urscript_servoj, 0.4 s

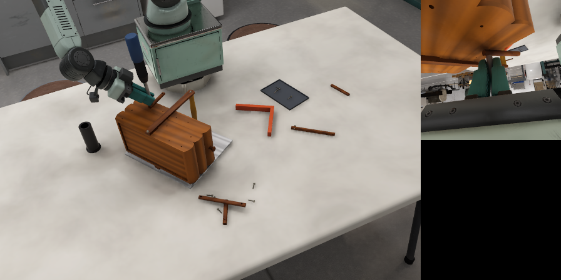R joints 93 58 54 118 -6 50 -117, 296 -200 189, 16 72 -68, -98 21 -1, 10. Camera 1240 -337 920, -67 22 -70, 39 92 -8
servoj([1.6214, 1.0142, 0.9427, 2.0548, -0.1124, 0.8725, -2.0466])
rq_move(227)

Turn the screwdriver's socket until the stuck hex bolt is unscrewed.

servoj([1.4857, 1.0551, 0.9347, 1.9115, -0.2145, 1.0997, -2.1269])
rq_move(255)
